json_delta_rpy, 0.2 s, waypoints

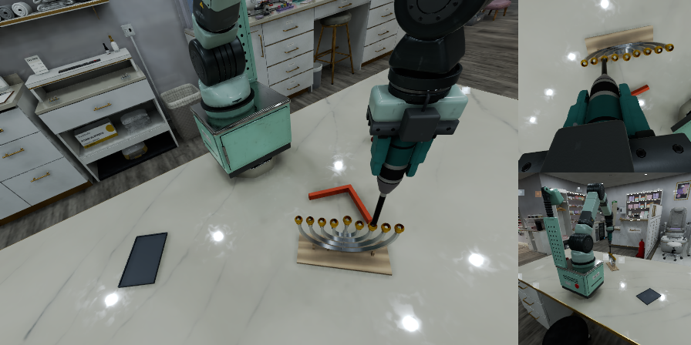R 492 36 1057, 0 0 -100, -68 -73 0, 37. Camera 637 -253 1330, -67 29 -68, 51 84 -15

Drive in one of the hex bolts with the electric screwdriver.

{"arm": {"position": {"x": -0.2, "y": -0.6, "z": 0.6}, "grip": 0.22}}
